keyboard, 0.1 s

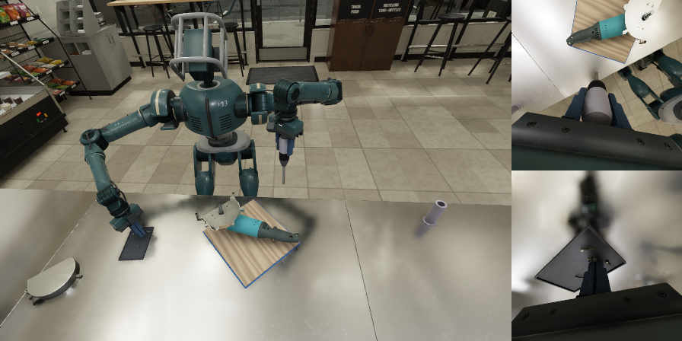R -521 840 578, 30 94 -16, 47 0 88, 2. L 71 512 676, 0 100 0, -67 0 74, 38. Base. Camera 1618, -4 67 74, 100 6 0

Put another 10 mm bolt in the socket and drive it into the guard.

L> x38
